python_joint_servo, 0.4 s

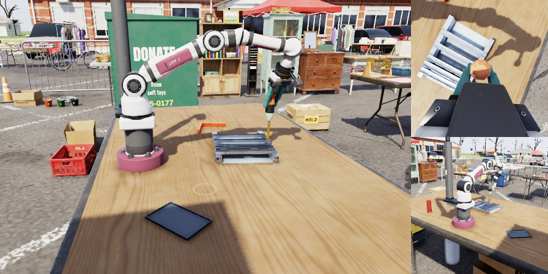R joints 4 57 44 -10 107 -146, 520 63 186, -11 41 -90, 97 26 0, 34. Camera 49 -1078 455, 17 93 -32, 98 -18 0
arm.servo_j([0.068, 0.990, 0.770, -0.177, 1.860, -2.543])
arm.gripper.move(0.034)

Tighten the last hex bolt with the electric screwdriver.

arm.servo_j([0.051, 0.991, 0.700, -0.216, 1.941, -2.540])
arm.gripper.move(0.001)
